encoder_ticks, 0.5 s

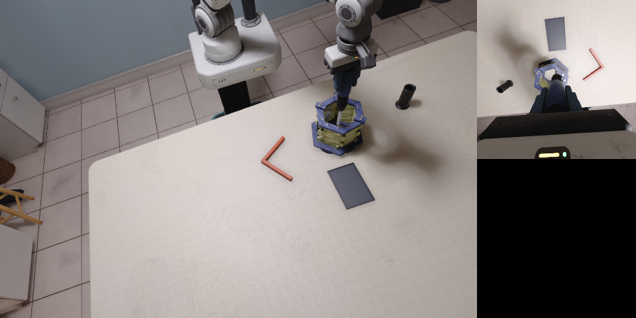R joints -28 25 88 1 66 27, 551 270 331, 0 2 -100, 2 -100 -2, 34. Torso joints 515. Base. Camera 1062 -42 937, -53 -2 -85, 23 96 -17
1724,2337,3054,2057,2798,2358,34,515,0,0,2048

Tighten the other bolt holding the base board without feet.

1714,2337,3059,2041,2786,2377,20,515,0,0,2048
